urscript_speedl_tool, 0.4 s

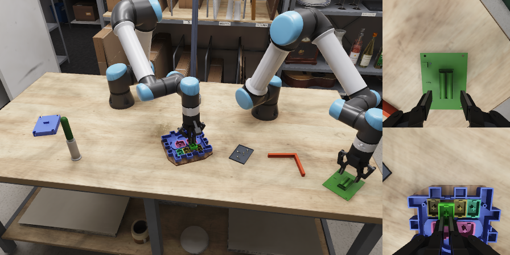R 0 832 1017, 3 100 0, -94 3 -33, 7. L 636 846 805, -1 100 1, 64 1 -77, 52. Camera 917, 0 60 80, 100 0 0

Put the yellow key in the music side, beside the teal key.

speedl(in_tool([0.000, 0.000, 0.021, 0.00, 0.00, 0.00]), a=5) # right
rq_move(254) # right
speedl(in_tool([0.000, 0.000, 0.000, 0.00, 0.00, 0.00]), a=5) # left
rq_move(100) # left
